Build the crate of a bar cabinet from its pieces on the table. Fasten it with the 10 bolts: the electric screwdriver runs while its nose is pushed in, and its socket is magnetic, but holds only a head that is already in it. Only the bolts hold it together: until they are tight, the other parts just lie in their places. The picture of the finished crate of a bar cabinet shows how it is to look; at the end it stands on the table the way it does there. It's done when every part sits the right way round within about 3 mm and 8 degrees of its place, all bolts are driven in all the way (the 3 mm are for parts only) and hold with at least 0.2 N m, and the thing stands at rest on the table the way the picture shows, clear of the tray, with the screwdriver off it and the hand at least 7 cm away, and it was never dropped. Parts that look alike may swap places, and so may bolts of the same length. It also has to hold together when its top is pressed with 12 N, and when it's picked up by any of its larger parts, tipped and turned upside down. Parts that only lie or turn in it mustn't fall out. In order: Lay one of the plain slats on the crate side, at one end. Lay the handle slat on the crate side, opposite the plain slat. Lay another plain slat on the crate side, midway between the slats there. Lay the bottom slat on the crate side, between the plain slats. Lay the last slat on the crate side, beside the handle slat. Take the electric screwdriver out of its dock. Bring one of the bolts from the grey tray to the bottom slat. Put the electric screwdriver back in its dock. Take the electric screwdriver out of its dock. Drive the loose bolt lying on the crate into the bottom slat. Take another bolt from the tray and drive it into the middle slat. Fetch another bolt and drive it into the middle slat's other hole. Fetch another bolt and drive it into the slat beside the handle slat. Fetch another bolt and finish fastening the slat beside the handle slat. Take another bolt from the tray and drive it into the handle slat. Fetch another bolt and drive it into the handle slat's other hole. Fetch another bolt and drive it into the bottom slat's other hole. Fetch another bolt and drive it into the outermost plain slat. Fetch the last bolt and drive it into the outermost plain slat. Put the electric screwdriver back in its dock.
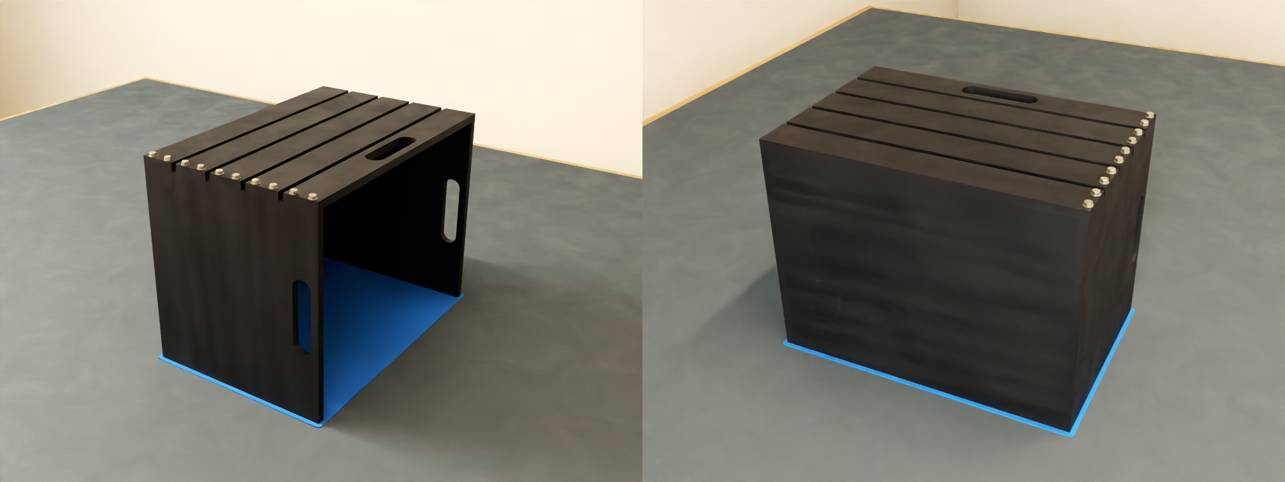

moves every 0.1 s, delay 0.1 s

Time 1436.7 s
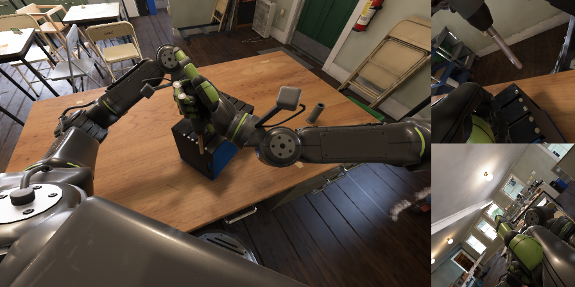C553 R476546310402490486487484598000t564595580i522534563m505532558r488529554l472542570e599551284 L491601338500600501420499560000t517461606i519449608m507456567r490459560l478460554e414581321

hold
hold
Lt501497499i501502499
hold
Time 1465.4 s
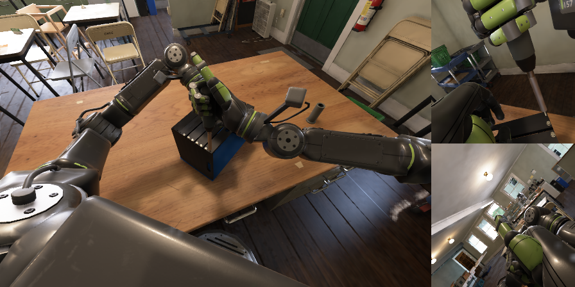C553 R482550317402490484486484598000t564595580i522534563m506532558r488529554l472542570e604561280 L501595337514593465412528539003t518466607i518440608m507456574r490460566l479461560e421585323

R501501499
hold
hold
hold
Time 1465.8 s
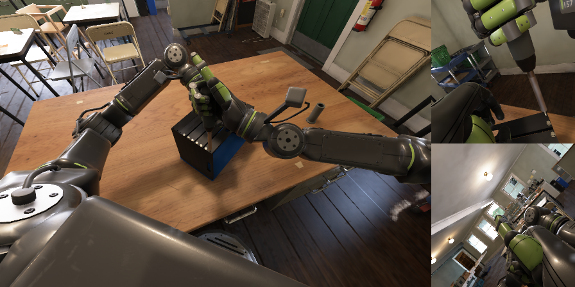C553 R482550317402490484486484598000t564595580i522534563m506532558r488529554l472542570e604561280 L501595337514593465412528539003t518466607i518440608m507456574r490460566l479461560e421585323

hold
hold
hold
hold
hold
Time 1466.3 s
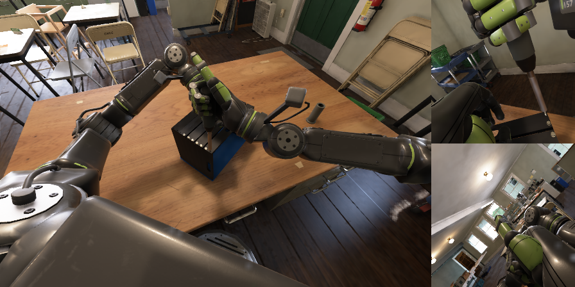C553 R482550317402490484486484598000t564595580i522534563m506532558r488529554l472542570e604561280 L501595338514593465412528539003t518466607i518440608m507456574r490460566l479461560e421585323

hold
hold
hold
hold
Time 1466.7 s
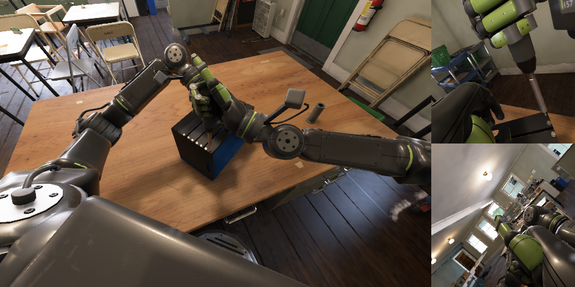C554 R482551317402489484486484598000t564595580i522534563m506532558r488529554l472542570e604562280 L501595337514593465412528539003t518466607i518440608m507456574r490460566l479461560e421585323

hold
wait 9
R501497498
hold
R500498499
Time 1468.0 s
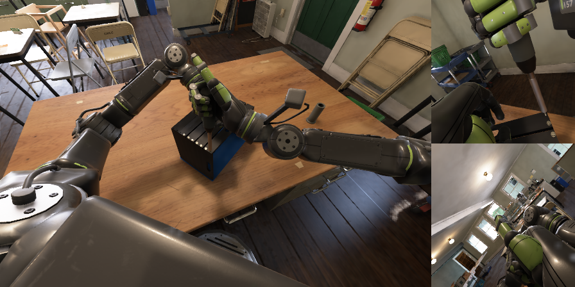C554 R482551317402489484486484598000t564595580i522534563m506532558r488529554l472542570e604562280 L501595337514593465412528539003t518466607i518440608m507456574r490460566l479461560e421585323

hold
R500498499
hold
R500498499
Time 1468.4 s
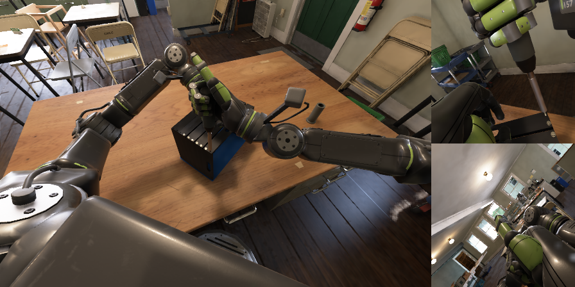C554 R482550317402489484486484598000t564595580i522534563m506532558r488529554l472542570e603562280 L501595337514593465412528539003t518466607i518440608m507456574r490460566l479461560e421585323

R500499499
R500499499
R499499499
hold
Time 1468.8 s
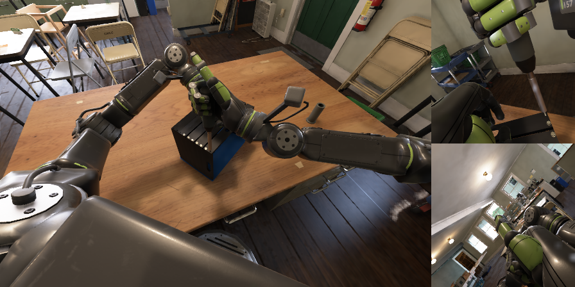C554 R481550317402489484486484598000t564595580i522534563m506532558r488529554l472542570e603562280 L501595337514593465412528539003t518466607i518440608m507456574r490460566l479461560e421585323

R500498499
R501498498
R502499497
hold
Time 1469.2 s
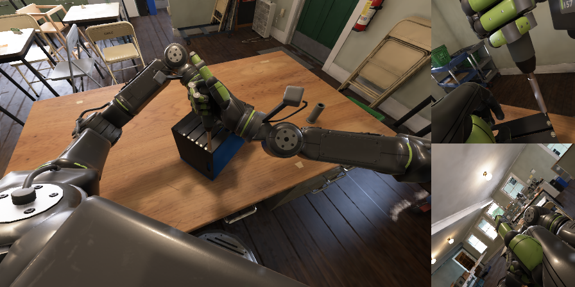C554 R481550317402489484486484598000t564595580i522534563m506532558r488529554l472542570e603561281 L501595337514593465412528539003t518466607i518440608m507456574r490460566l479461560e421585323

R501500498
hold
hold
hold
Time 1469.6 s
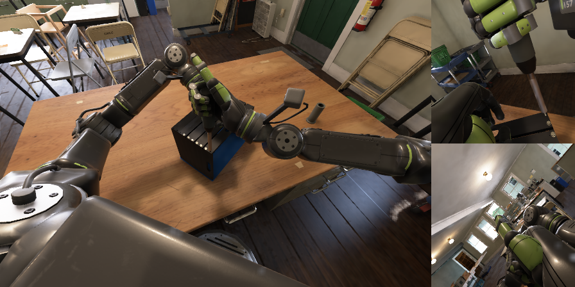C554 R482551317402489484486484598000t564595580i522534563m506532558r488529554l472542570e603562280 L501595337514593465412528539003t518466607i518440608m507456574r490460566l479461560e421585323

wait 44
L501496500500498500500
R501500499 L502489503499494501500
R501502499 L502478508499487502500
R501503499500500500500 L502466514498478503500
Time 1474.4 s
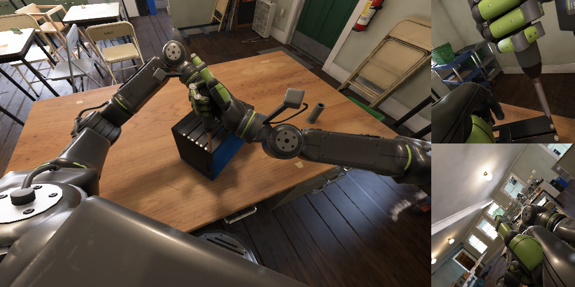C554 R482551317402489484486484598000t564595580i522534563m506532558r488529554l472542570e603562280 L502592339515592465410527533003t518466607i518440608m507456574r490460566l479461560e421584323

R501504498500500501500 L499461519497471504500
R502505497 L495464521496468504500
R502506498500500501500 L489474523494466503500
R501505499 L482485524493464502500
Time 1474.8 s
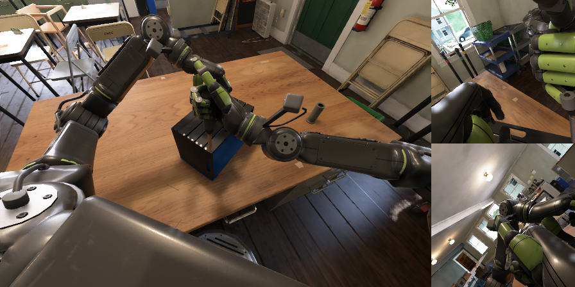C553 R482553317402489484486483598000t564595580i522534563m506532558r489529554l472542570e603565280 L501577348524592469403522491003t518466607i518440608m507457574r490460566l479461560e415577324

R501504499 L475496523492463502500
L469507519491464502500
L464517516490465502500e459488469
L459524515490464502500
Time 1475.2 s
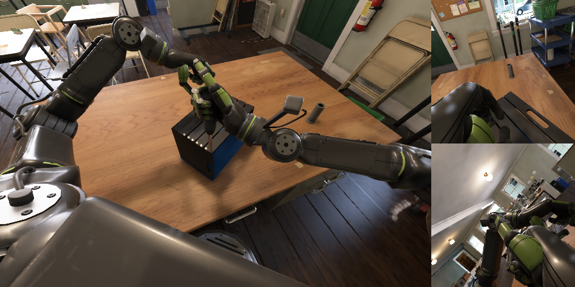C553 R482553317402489484486483598000t564595580i522534563m506532558r489529554l472542570e604566279 L491576357535590473418516445003t518466607i518440608m507456574r490460566l479461560e402572316

R501503498 L455527512490465502500
L454526507491467503500
R501504499 L453525502492470503500
L452524496492472503500
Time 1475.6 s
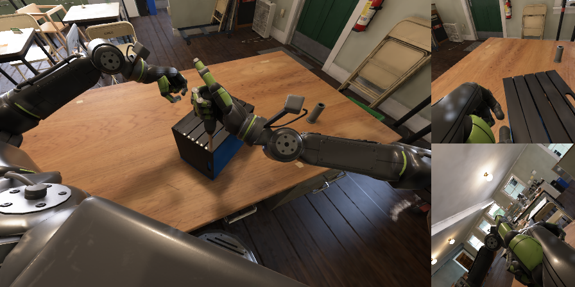C553 R483553317402489484486483598000t564595580i522534563m506532558r489529554l472542570e604566279 L471588363545587482460502408003t518466607i518440608m507456574r490460566l479461560e385563300

L451523493492473504500
L451523493493473504500
L451523492493474504500
R500503499 L451523490493475504500
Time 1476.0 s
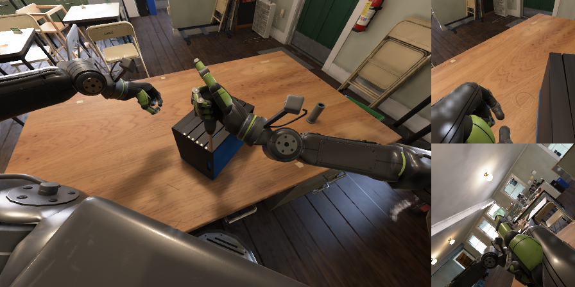C553 R483553317402489484486483598000t564595580i522534563m506532558r489529554l472542570e604567280 L449599361546588491500490400003t518466607i518440608m507456574r490460566l479461560e377545286

L452523486494476504500
L454522480495478505500
R501503499 L456521475495479505500
R501503499 L458521473496480506500
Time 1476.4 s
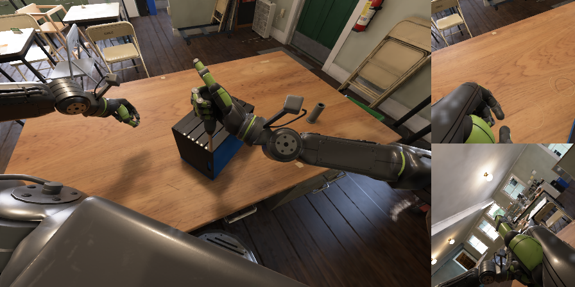C553 R482553317402489484486483598000t564595580i522534563m506532558r489529554l472542570e604566280 L429609355542591499534483407003t518466607i518440608m507456574r490460566l479461560e377531276

L459521472496481506500
R500503499 L459521472496481506500
L459521473496481506500
L458522474496481506500
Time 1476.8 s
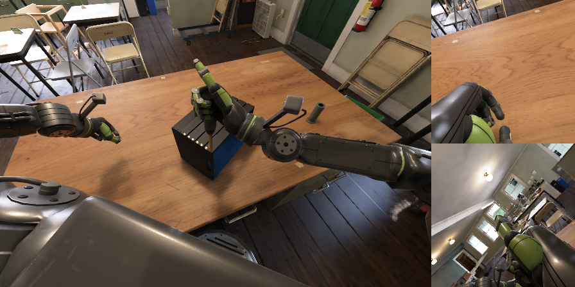C553 R482554317402489484486483598000t564595580i522534563m506532558r489529554l472542570e604567280 L410619343535594505560482422003t518466607i518440608m507456574r490460566l479461560e377524269

R501504499 L458521473496481506500
L459518471496481507500
L461516468496482507500
L465515465496483508500
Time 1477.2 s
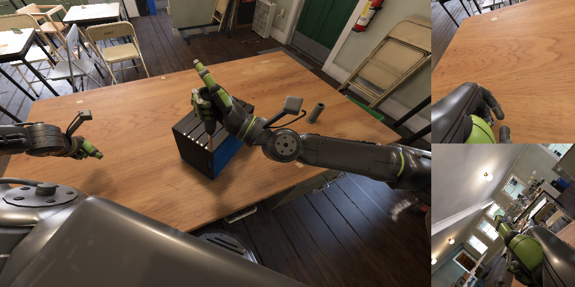C553 R482554317402489484486483598000t564595580i522534563m506532558r489529554l472542570e604567280 L392628331524597508580484443003t518466607i518440608m507456574r490460566l479461560e377524265

L466513461497483509500
L467511460497484510500
L467511458497484510500
L468510458497484510500
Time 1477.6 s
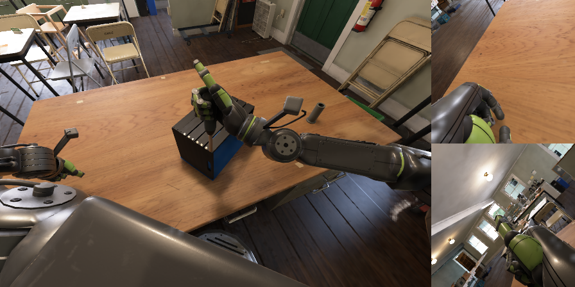C553 R483554317402489484486483598000t564595580i522534563m506532558r489529554l472542570e604567280 L376634315510599508593493465003t518466607i518440608m507456574r490460566l479461560e377523261

L467510458497484510500
L467511459497484510500
R500504500 L468511460497485509500
L470510463497485509500
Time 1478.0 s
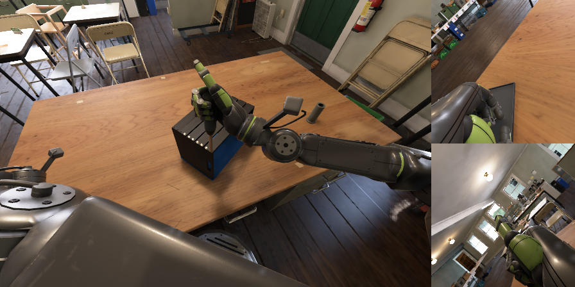C553 R483554317402489484486483598000t564595580i522534563m506532558r489529554l472542570e604567280 L361639297494600504599506488003t518466607i518440608m507456574r490460566l479461560e377525260

L475508468498487508500
L482506476498491506500
L489503485498495503500
L496500493499497501500
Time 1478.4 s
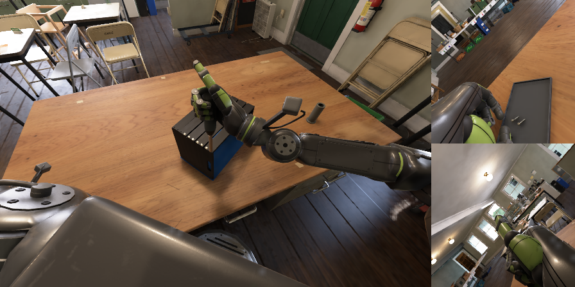C553 R482554317402489484486483598000t564595580i522534563m506531558r489529554l472541570e604567280 L351642284484599500599516504003t518466607i518440608m507456574r490460566l479461560e376528262

R502504500 L500499499
hold
L501499501
hold
R501502500
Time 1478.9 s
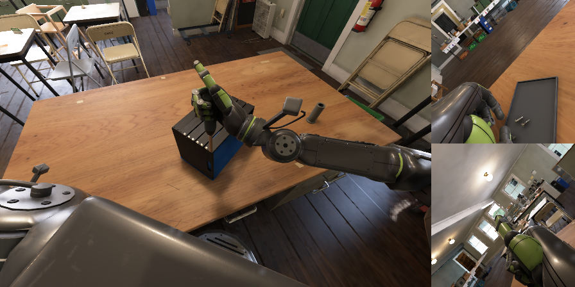C553 R483554318402489484486483598000t564595580i522534563m506532558r489529554l472542570e604568280 L350643284484599499599516505003t518466607i518440608m507456574r490460566l479461560e376528262

R501501500
R501500499
R500498499499500500500
R500498499
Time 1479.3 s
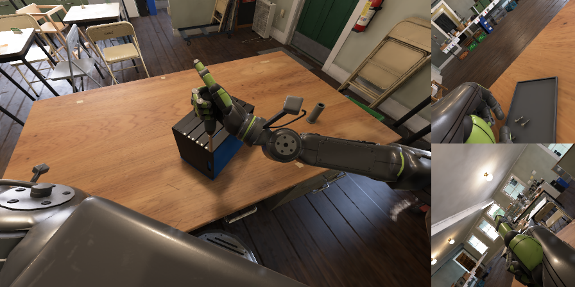C553 R482554317402489484486483598000t564595580i522534563m506532558r489529554l472542570e604567280 L350643284484599499599516505003t518466607i518440608m507456574r490460566l479461560e376528262

hold
hold
hold
hold
hold
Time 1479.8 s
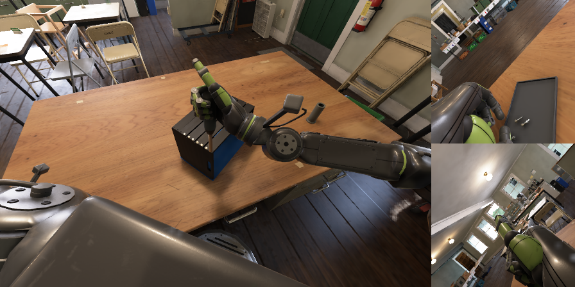C553 R482553317402489484486484598000t564595580i522534563m506532558r488529554l472542570e604566280 L350643283484599499599516505003t518466607i518440608m507456574r490460566l479461560e376528262

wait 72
R501499500 L500501501t500502500i500498500
R501497500 L500506505500501501500
R501494500 L499511508500502501500
R501490500 L499515510500502501500
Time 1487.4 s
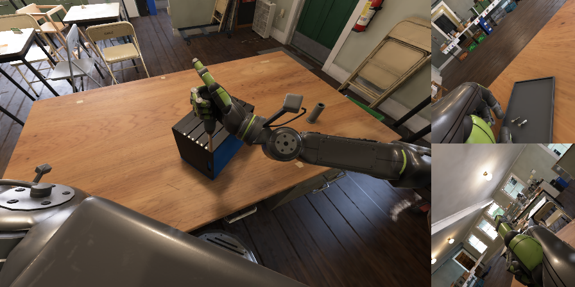C553 R482553317402489484486484598000t564595580i522534563m506532558r488529554l472542570e604565280 L350645285483599499599517504005t518467607i518438608m507456574r490460566l479461560e375530263

R501486499 L499517509500502500500
R501484499 L500515505
R502485499 L501511501
R502487498 L501506500
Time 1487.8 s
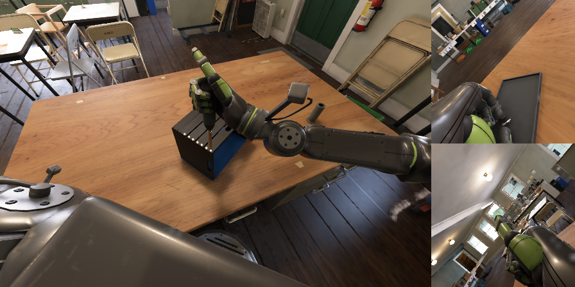C553 R482548317402488484486484598000t564595580i522534563m506532558r488529554l472542570e604561281 L349652288483599499599517502006t518468607i518438608m507456574r490460566l479461560e374536268

R502491497 L500502499
R502495496 L500501499t500501500
R504498494
R506499490
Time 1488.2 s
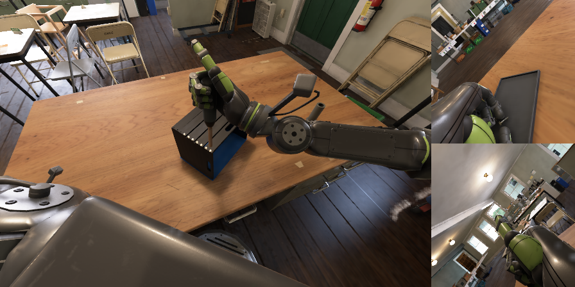C553 R482545317402488485487484598000t564595580i522534563m506532558r488529554l472542570e605557281 L349653288483599500599517502005t518467606i518438608m507456574r490460566l479461560e374538270

R507499489 Lt500496501i500505500
R506499491
R503499495 Li501505500
R501499498501499499500 L500501499i501505500
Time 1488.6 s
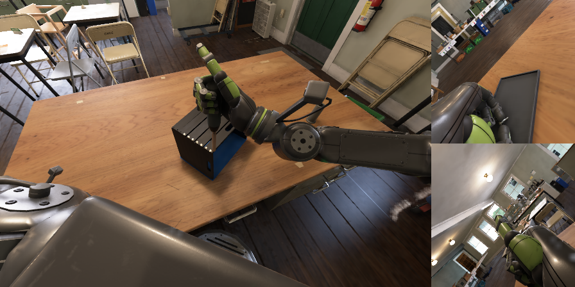C553 R485545313402488485487484598000t564595580i522534563m506532558r488529554l472542570e607556279 L349653288484599500599517502000t517464606i518442608m507456574r490460566l479461560e374538270

Lt500499501i501505500
Lt500504501i500505500
Lt500501500i500502499m500500499r500500499l500500499
Lt500499499i500502498m500500497r500500497l500500498
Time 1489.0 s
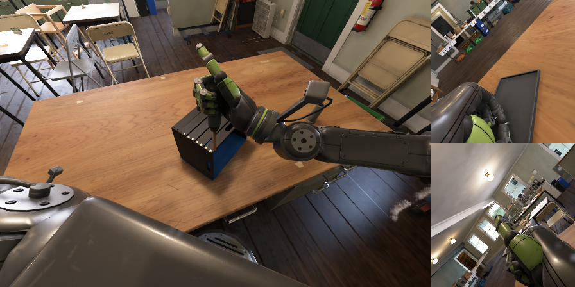C553 R485545313402489484486484598000t564595580i522534563m506532558r488529554l472542570e607556278 L349653288483599500599517502000t517464605i519448608m507457574r490460566l479461560e374538270

Lt500498500l500500497
Lm500500497r500500497
Li500501500m500500497r500500497l501500498
Lm500500497l500499498
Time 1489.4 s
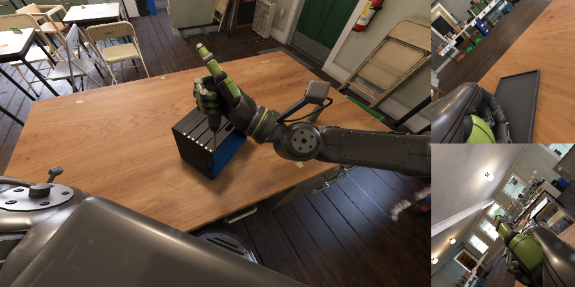C553 R485545313402489484486484598000t564595580i522534563m506532558r488529554l472542570e608556278 L349653288483599500599517502000t517462605i519449607m507456571r490460563l479461557e374538270

Lt500499500m500500497r500499498
Li500502499l500499499
Lt500498500r500499499
hold
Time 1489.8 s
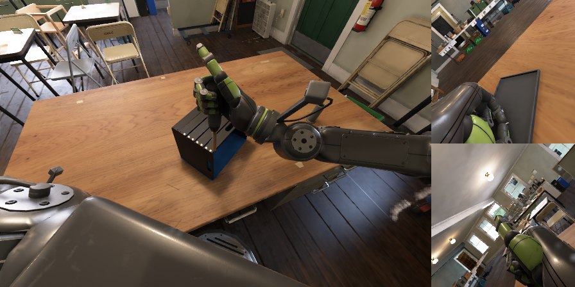C553 R485545313402489484486484598000t564595580i522534563m506532558r488529554l472542570e608556278 L349653288483599500599517502000t517462605i519449607m507456567r490459561l479460555e374538270

hold
hold
L501499499
L501497499
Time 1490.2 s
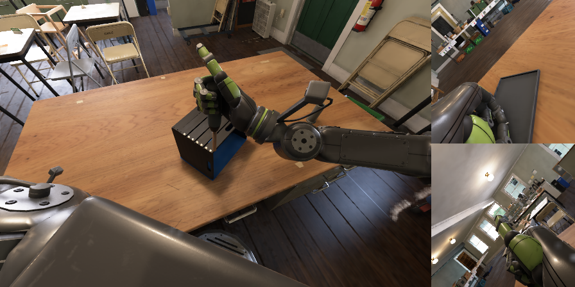C553 R485545313402489484486484598000t564595580i522534563m506532558r488529554l472542570e608556278 L349653288483599500599517502000t517462605i519449607m507456567r490459560l479460555e374538270

L501493499
L501487499
L501485499
L501487499
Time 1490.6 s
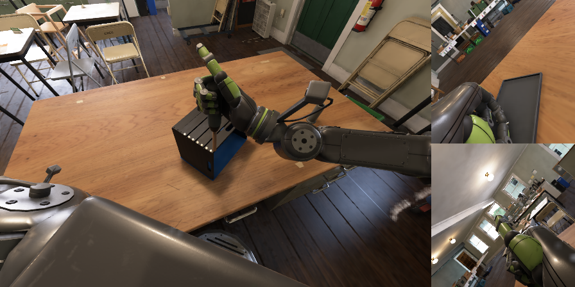C553 R485545313402489484486484598000t564595580i522534563m506532558r488529554l472542570e608556278 L349650288483599499599517502000t517462605i519449607m507456567r490459560l479460555e374536268

L500491500
hold
hold
hold
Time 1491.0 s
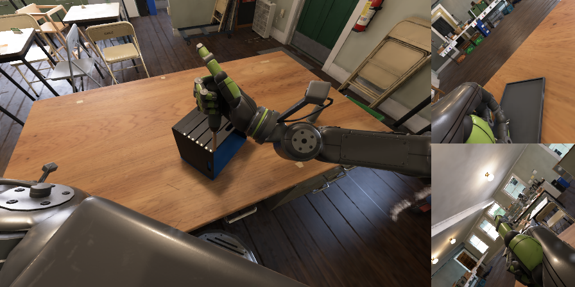C553 R485545313402489484486484598000t564595580i522534563m506532558r488529554l472542570e608556278 L349647288483599499599517502000t517462605i519449607m507456567r490459560l479460555e375533266

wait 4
L501498499
L501494499
L501488500
L505482505498502500500
L511478512496505498500
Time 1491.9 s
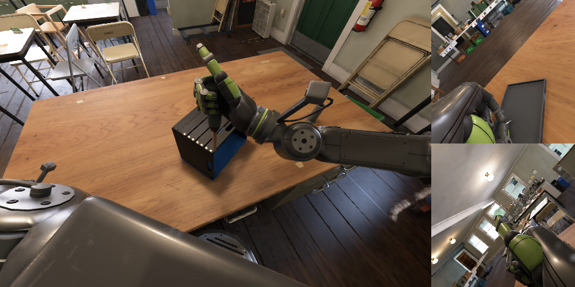C553 R485545313402489484486484598000t564595580i522534563m506532558r488529554l472542570e608556278 L349646288483599500599517502000t517462605i519449607m507456567r490459560l479460555e375531265

L519479523492509496500
L526481532489512495500
L531483537487514494500
L533484540486515493500
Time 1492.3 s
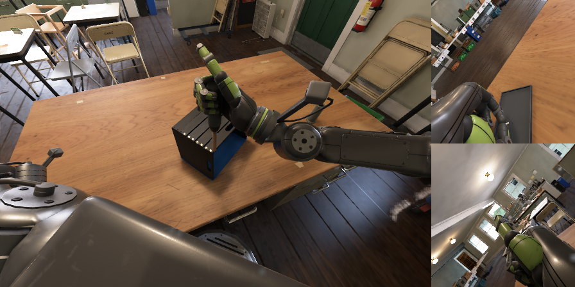C553 R485545313402489484486483598000t564595580i522534563m506532558r488529554l472542570e608556278 L356637297487599491599512489000t517462605i519449607m507456567r490459560l479460555e376526264

L535483540486516492500e498506509
L536481538487517492500
L537479538488518491500
L537481537487518491500
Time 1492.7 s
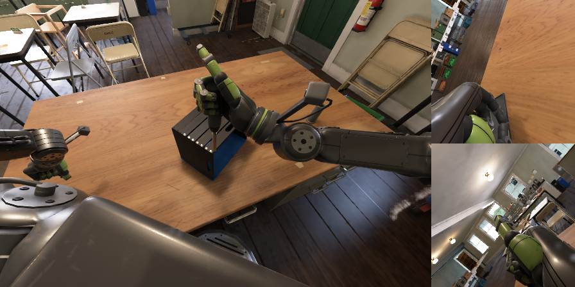C553 R485545313402489484486484598000t564595580i522534563m506532558r488529554l472542570e608557278 L371630313494596473594496465000t517462605i519449607m507456567r490459560l479460555e376528268

L538482536488518491500
L538484533488519491500
L538488529489520491500
L537492524489520491500
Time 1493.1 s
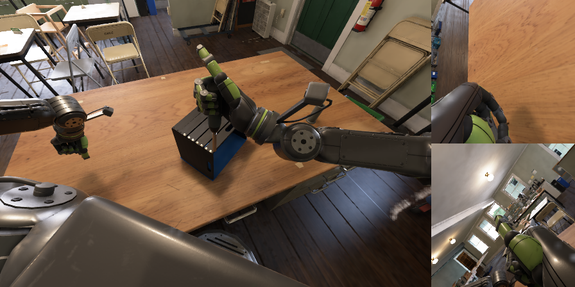C553 R485546313402489484486484598000t564595580i522534563m506532558r488529554l472542570e608557278 L387622328496590457579476444000t517462605i519449607m507456567r490459560l479460555e376536275

R501498498 L537494519490521490500
L538495516491521490500
L537494515492521490500
L536493515492521490500
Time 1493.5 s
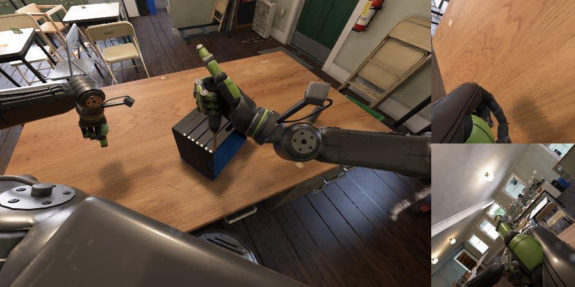C553 R485545312402489484486484598000t564595580i522534563m506532558r488529554l472542570e608557278 L403619337494583445555457428000t517462605i519449607m507456567r490459560l479460555e377547285

L535491514492522490500
L534490513493522491500
L534488512494522490500
L534487510495522490500
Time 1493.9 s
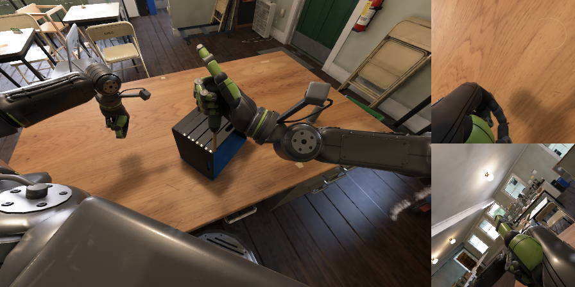C553 R485545312402489484486484598000t564595580i522534563m506532558r488529554l472542570e608557278 L418616343486578439523442422000t517462605i519449607m507456567r490459560l479460555e381558295

L534486509495522490500
L534486509495522490500e518512523
L533486508496522490500
L532485507497522490500
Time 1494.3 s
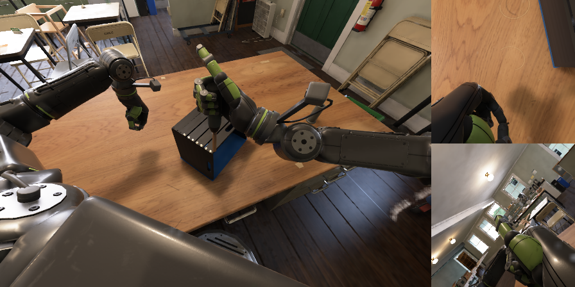C553 R485545312402489484486484598000t564595580i522534563m506532558r488529554l472542570e608556278 L432611348477575438488435425000t517462605i519449607m507456567r490459560l479460555e388565304

L532484506497522490500
L531483506498522489500
L531483504499522489500
L530483502499522489500e516496516
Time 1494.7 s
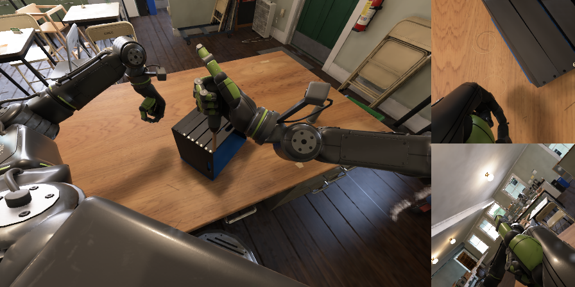C553 R485545312402489484486484598000t564595580i522534563m506532558r488529554l472542570e607556278 L445604352469577444454437438000t517462605i519449607m507456567r490459560l479460555e396568312

L529484501499523489500
L527486501500522489500
L526491498501522489500
L525493495501522489500
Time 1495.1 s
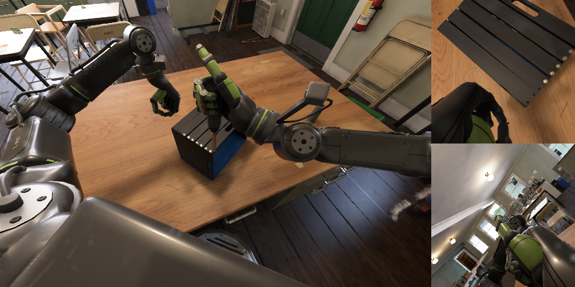C553 R485545312402489484486484598000t564595580i522534563m506532558r488529554l472542570e607556278 L457598353465582455427446459000t517462605i519449607m507456567r490459560l479460555e403568319

L524495492501522489500
L524496490502522489500
L523496489502522489500
L522497488502522488500
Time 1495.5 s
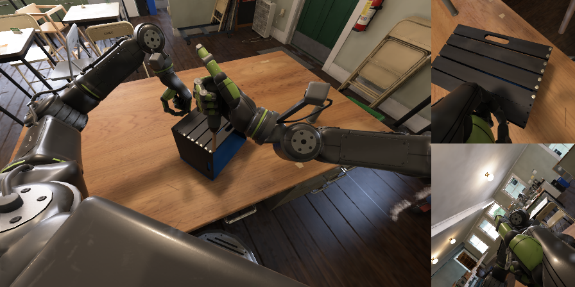C554 R485545312402489484486484598000t564595580i522534563m506532558r488529554l472542570e607556278 L467597351466588468410460485000t517462605i519449607m507456567r490459560l479460555e408570321

L521497488503521488500
L520496487503521488500
L520496486503521488500
L520497485504521488500e506505502
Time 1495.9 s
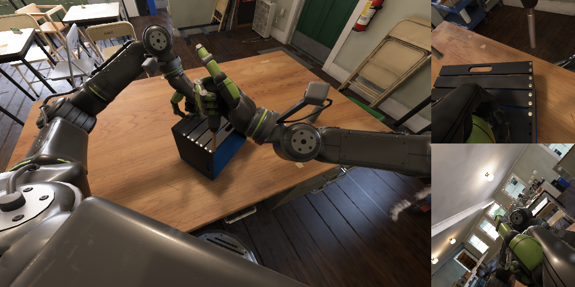C554 R485545312402489484486484598000t564595580i522534563m506532558r488529554l472542570e607556278 L477596347474595482404476515000t517462605i519449607m507456567r490459560l479460555e411573322

L519497484504521488500
L518497483504521487500
L517498484504520487500
L514501486504517489500
